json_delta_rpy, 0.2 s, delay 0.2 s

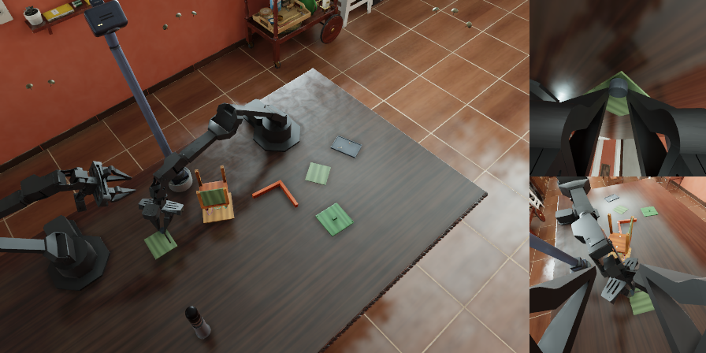R 135 -194 322, 19 75 -63, 97 -25 1, 50. L 184 -176 78, 30 -41 -86, 75 66 -5, 20. Camera 941 -272 1317, -46 34 -82, 63 77 -3

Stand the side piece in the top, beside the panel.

{"right": {"grip": 0.77}, "left": {"position": {"x": 26.7, "y": -1.2, "z": 22.6}, "rotation": {"roll": -6.0, "pitch": -0.2, "yaw": 5.7}, "grip": 0.23}}
